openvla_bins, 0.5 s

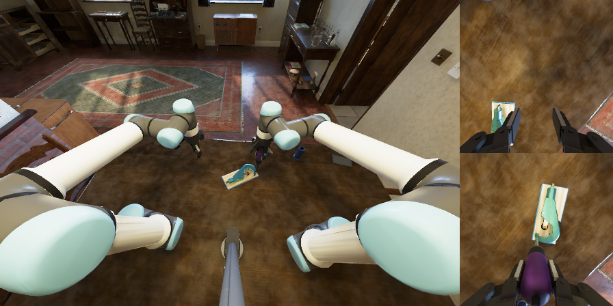R 159 7 805, 1 62 78, -59 -63 51, 35. L -178 -9 812, 0 61 80, -51 -68 52, 50. Camera 857, 0 -61 -79

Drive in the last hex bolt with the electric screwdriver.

128 129 128 128 128 128 4 128 128 128 128 128 128 149
